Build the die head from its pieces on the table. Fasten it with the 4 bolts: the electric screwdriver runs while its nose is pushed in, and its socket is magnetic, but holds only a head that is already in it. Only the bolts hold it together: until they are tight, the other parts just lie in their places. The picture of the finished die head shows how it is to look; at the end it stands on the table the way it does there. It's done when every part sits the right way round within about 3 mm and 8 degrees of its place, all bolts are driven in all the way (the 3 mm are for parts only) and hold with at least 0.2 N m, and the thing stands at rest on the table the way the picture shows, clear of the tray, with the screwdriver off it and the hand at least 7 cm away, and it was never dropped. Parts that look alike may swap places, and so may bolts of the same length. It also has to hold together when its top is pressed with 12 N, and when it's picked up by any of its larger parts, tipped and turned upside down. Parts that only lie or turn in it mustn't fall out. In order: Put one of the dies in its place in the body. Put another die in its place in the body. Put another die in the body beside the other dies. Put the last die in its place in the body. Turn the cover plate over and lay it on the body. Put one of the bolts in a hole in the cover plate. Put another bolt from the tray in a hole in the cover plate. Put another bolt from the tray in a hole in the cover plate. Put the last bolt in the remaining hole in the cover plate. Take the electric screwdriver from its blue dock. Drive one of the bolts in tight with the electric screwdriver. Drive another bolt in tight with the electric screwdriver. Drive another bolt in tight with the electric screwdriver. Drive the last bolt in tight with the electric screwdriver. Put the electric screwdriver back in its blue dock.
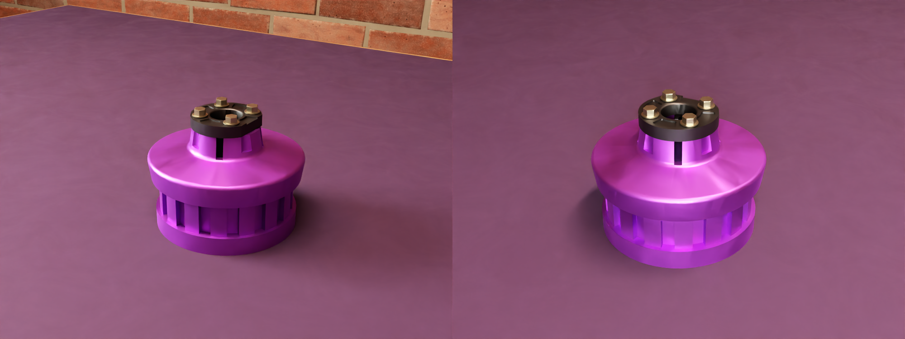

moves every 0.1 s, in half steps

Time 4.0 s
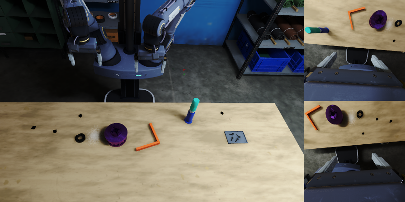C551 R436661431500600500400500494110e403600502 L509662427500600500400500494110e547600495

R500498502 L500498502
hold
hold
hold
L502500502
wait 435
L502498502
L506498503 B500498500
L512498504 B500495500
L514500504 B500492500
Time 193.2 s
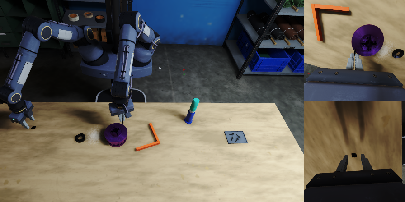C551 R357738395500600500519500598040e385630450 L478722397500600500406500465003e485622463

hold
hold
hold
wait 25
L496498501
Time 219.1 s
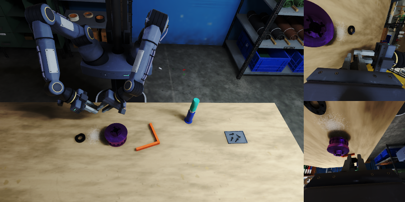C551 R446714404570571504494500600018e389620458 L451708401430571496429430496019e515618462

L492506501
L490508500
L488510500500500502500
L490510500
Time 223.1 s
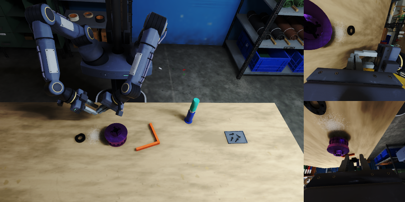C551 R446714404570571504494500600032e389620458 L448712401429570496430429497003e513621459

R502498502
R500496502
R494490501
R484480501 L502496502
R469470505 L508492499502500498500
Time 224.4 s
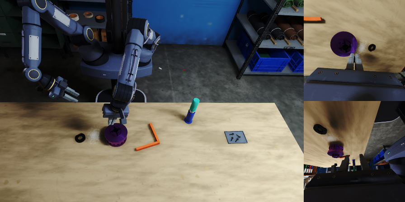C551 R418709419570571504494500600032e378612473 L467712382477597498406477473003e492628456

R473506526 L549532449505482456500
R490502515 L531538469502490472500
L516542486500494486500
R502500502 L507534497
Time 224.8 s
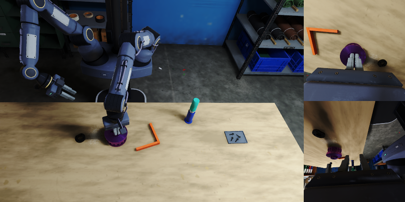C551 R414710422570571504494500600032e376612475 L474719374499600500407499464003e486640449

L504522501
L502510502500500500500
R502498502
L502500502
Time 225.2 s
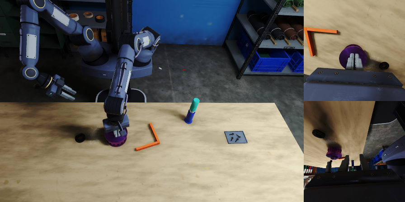C551 R414710422570571504494500600032e376612475 L474722374500600500407500464003e485642449

hold
hold
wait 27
L502500500
L502504498
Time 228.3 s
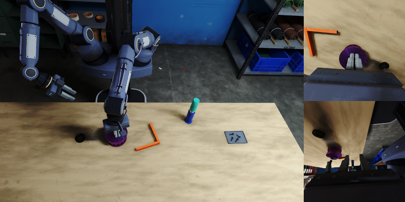C551 R414710422570571504494500600032e377612475 L474723374500600500407500464003e485642449

L505508497
L505508497
L507508497
L505508497
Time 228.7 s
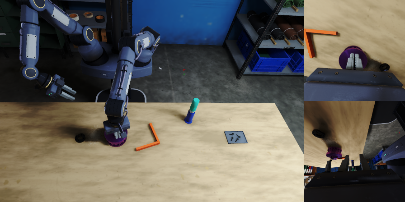C551 R414710422570571504494500600032e377612475 L475724373500600500407500464003e486644448

L507512497
L505510497
L504510499
L502510500
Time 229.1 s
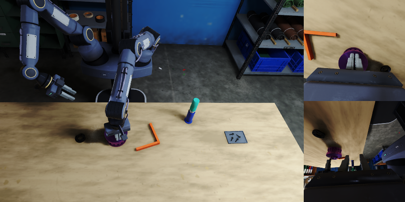C551 R414710422570571504494500600032e377612475 L476727372500600500407500464003e486646447

L501508504
L501504508e489500504
L500500512
L498498512
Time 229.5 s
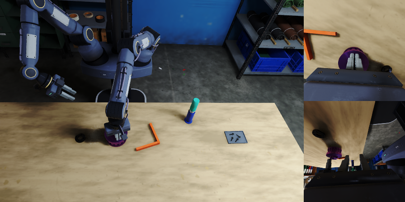C551 R414710422570571504494500600032e376612475 L475728373500600500407500464003e485646447

L500500512
L500500512
L500500510
L501502508
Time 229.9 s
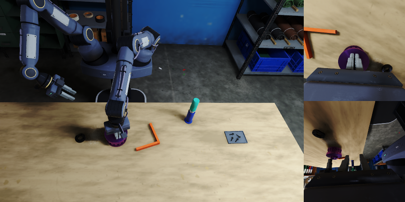C551 R414710422570571504494500600032e376612475 L475728374500600500407499464003e484643448

hold
hold
L501502504
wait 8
L501502504500500500540
L501502504500500500540
L501502504500502500540
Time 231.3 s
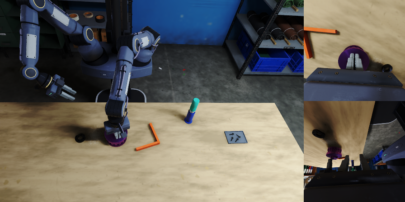C551 R414710422570571504494500600032e376612475 L475728375500600499407499464004e484643449

L501502504500502500540
L502500502500500500540
hold
hold
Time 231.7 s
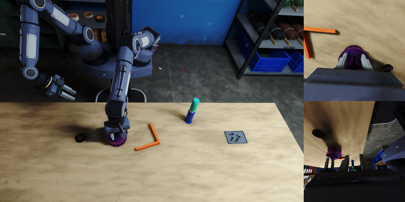C551 R414710422570571504494500600032e376612475 L475728375500600500407500464049e484643449

hold
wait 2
L500498502500504500500
L497498504500510500500
L495500503500520500500
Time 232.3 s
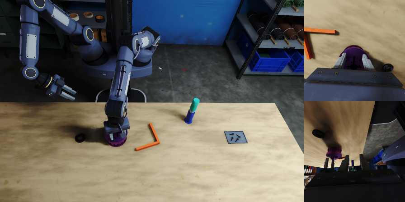C551 R414710422570571504494500600032e376612475 L475728375500600500406500467050e484643449

L493500503500530500500
L489498502500540500500
L487498504500550500500
L485498504500556500500
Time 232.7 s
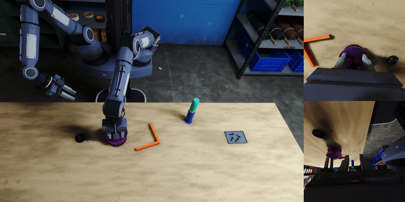C551 R414710422570571504494500600032e376612475 L472728375500600500400500494050e484643448

L483498503498556500500
L485498506498552500500
L485496508500544500500
L488496510500534500500
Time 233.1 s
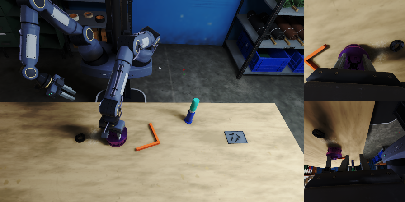C551 R414710422570571504494500600032e376612475 L469728376500600500405500531050e484643449

L490498513500522500500
L494500513500512500500
L496500512
L498498512
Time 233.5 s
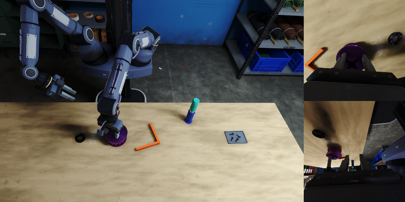C551 R414710422570571504494500600032e376612475 L467728378500600500409501541050e484642450

L500498512
hold
L500500510
L501500508502500500500
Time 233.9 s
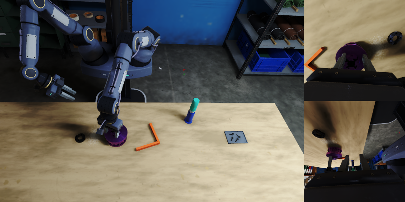C551 R414710422570571504494500600032e376612475 L467728378500600499409501541051e483640450

hold
hold
L501498504
L502490500
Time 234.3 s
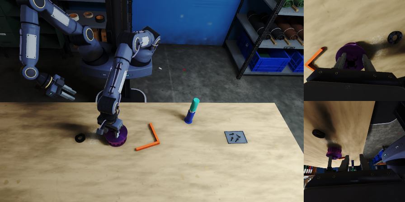C551 R414710422570571504494500600032e376612475 L467728378500600499409501542051e483640450

L505480497
L507468493
L507464493
L505464495
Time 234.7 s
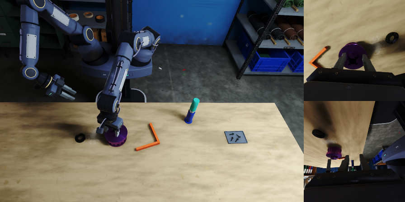C551 R414710422570571504494500600032e376612475 L467722377500600500409500541050e484640450

L502470498
L502480500
hold
hold
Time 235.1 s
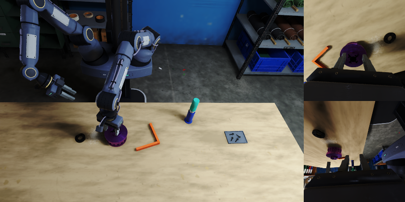C551 R414710422570571504494500600032e376612475 L467719377500600500409500541050e485639450

hold
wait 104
R502500500498498500540 L502496502
R503500494493494503540 L505488505
R506502487487486506540 L511480510
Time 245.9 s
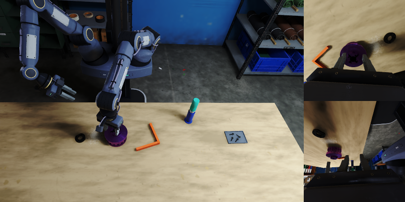C551 R414710422570572504492502600040e377612474 L468718377500600500409500541050e485638451

R510506477476476510534 L523474522
R511510469467464515500 L537472532
R510514461460456520500 L555476547
R511516455460448522500 L568482558
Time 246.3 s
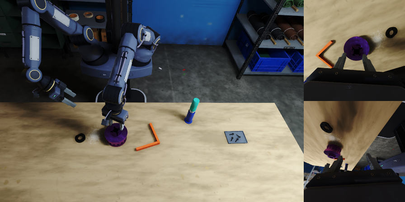C551 R416712415561579504468520593074e378613471 L475713383500600500409500541050e489629456

R512516451460444524500 L577488565e533438544
R508516453462444524500 L580492568
R509514455464442523500 L580494568
R513512458468440523500 L578494567
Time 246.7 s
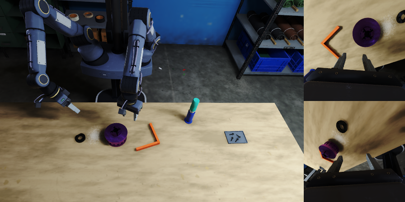C551 R418716405546589503431534564074e383616465 L490712396500600499409500541050e497616465

R513510458470438524500 L580496568
R513512458472436524500 L580496570
R513514456476434524500 L582498570
R511514455478434525500 L582500570
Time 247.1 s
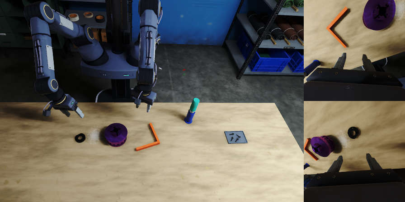C551 R420719396529596502406528519074e389619458 L507711410500600500409500541050e507608475

R511514455482434525500 L584500570
R511514455484434524500 L580498570
R511516457488436524500 L569498562e534482538
R508520461490440523500 L556498552
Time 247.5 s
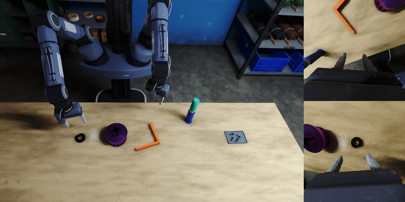C551 R422722386511599501405511471074e396625451 L523712423500600500409500541050e517603484

R507530469493450519500 L537498536
R502538476496462514500 L522498524
R500546486499476508500 L510498512
R499544494499490504500
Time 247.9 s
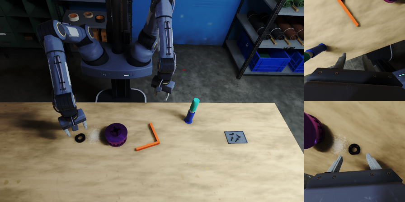C551 R423729381501600500417501445074e401631445 L528711429500600500409500541050e520601488

R498536500
R500520500
R500510502
hold
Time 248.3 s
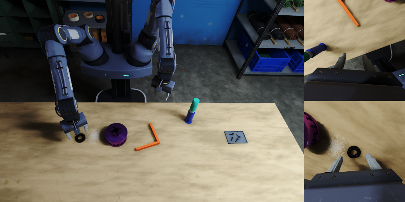C551 R423735380500600500417500444074e402634443 L528711429500600500409500541050e520601488

hold
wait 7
R500498502500498500500
hold
hold
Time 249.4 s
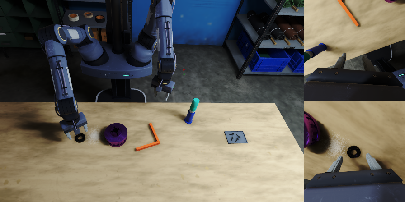C551 R423735380500600500418500443074e402634443 L528711428500600500409500541050e520601487

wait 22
R500500502500500500492
R502504502
R502510502
R502518502
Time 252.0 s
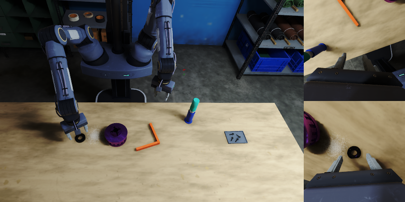C551 R424737380500600500418500443068e402635443 L528711428500600500409500541050e520601488

R500528502
R500534502
R500532502
R502526502
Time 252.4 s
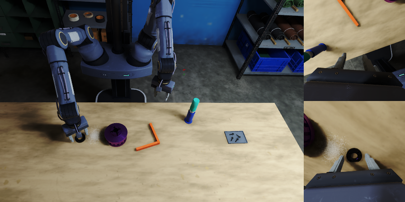C551 R424743381500600500418500443066e402638441 L528711428500600500409500541050e520601488

R504520503
R502512502
R500504502
hold
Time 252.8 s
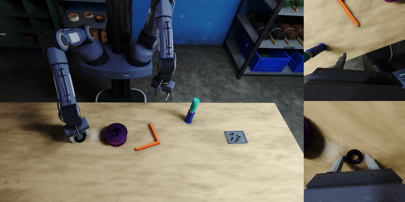C551 R424746381500600500418500443066e403640440 L528711428500600500409500541050e520601488

hold
R500498502500500500479
hold
hold
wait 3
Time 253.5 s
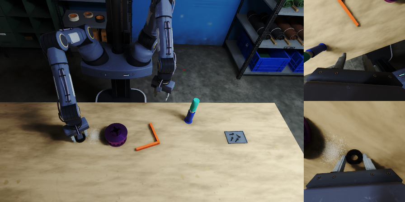C551 R424746381500600500418500443053e403640440 L528711428500600500409500541050e520601488

hold
R502498502500500500492
hold
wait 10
L500498502500500500517
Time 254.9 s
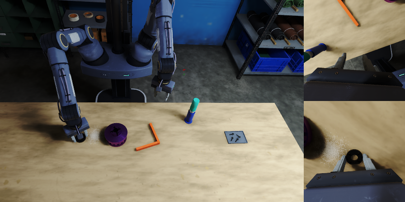C551 R424746381500600500418500443052e403640440 L528711428500600500409500541050e520601488

R500492502 L496498501499496504500
R500480500 L486498498499488508500
R504462503499502496500 L475498492499478516500
R507446505500504490500 L462498486502466527500
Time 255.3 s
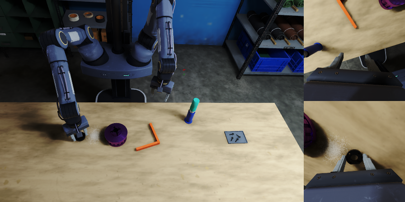C551 R425741381502600500417501444052e402638441 L525711427492600500405492531067e521602487

R510436512502508478500 L450496482504454537500
R513434518503512466500 L439492478509446542500
R520436528506516450500 L433492477515444547500
R527440535510520435500 L432492479518444550500
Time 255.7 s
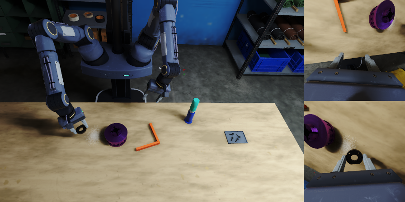C551 R428728385529596501416526452052e391632447 L512710422463593499408463492067e524604483

R530444539516522428500 L434492479523446548500
R528442543518522424500 L431488479527446549500
R528442543521522422500 L431486477532450550500e504526460
R528440541525520423500 L432484479536452550500
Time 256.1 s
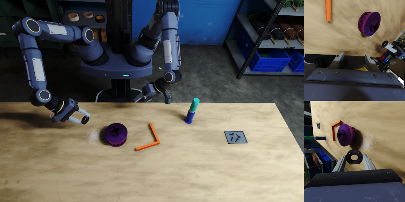C551 R434717393573568504436571471052e371635454 L499708418434575497435441452067e526609476

R528440539527516423500e416568519 L435484477541456549500
R528438539529512422500 L437486476543460549500
R526442537526508429500 L439486478545466550500
R533446534524506437500 L436486480549468550500
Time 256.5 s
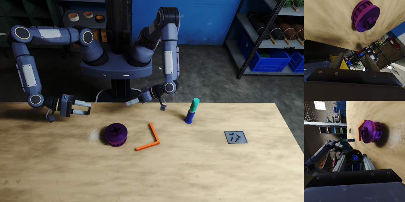C551 R439705400597523506478597491052e356648457 L485705413413550496473446420067e528616467

R538458528520504451500 L437484478553472551500
R541470521514502464500 L439482476553478551500
R538482514507500479500 L441482476555482549500
R531492507 L445482479551488547500
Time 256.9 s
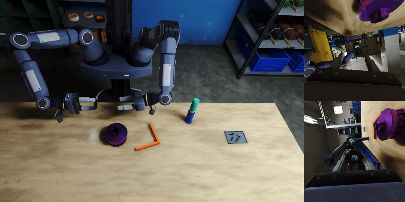C551 R447700404600500506500600500052e352657457 L472702407402519495500477403067e529626458

R520498503 L442484483544492540500
L439488486534496530500e481540467
R502498502 L439492490521498520500
L444496495510500512500
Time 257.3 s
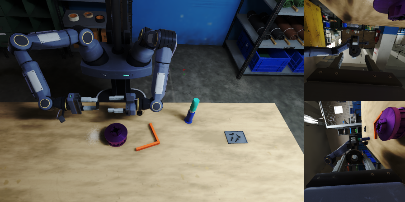C551 R449700404600501506499600500052e353658456 L460700404400501495505499400067e526634451

L458498499
L470500499
L484500499500498500500
L494500501
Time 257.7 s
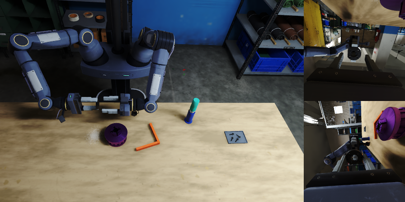C551 R449700404600501506499600500052e353658456 L455701404400500494506500400067e523635450

hold
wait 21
L502498502500500500495
L500498502
L495498503
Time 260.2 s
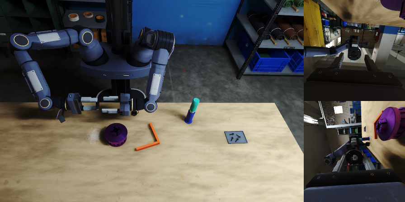C551 R449700404600501506499600500052e353658456 L454701404400500494506500400062e523635450

L488496502500500498500
L482494501
L480496499
L482498499
